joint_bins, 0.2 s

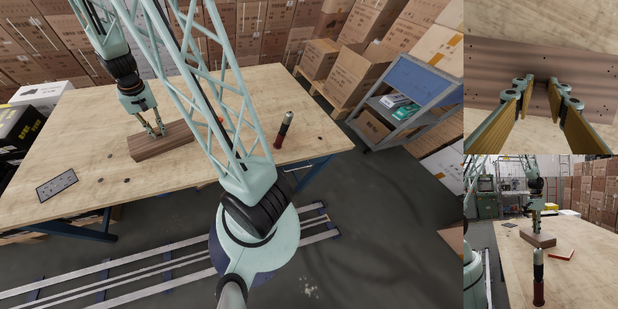R joints 12 29 125 0 26 -160, 618 -127 86, 0 0 -100, 52 85 0, 28. Torso joints 9. Base. Camera 17 148 668, 29 -49 -82, -86 -51 0

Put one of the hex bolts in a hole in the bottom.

128 126 127 128 132 137 48 128 128 128 128
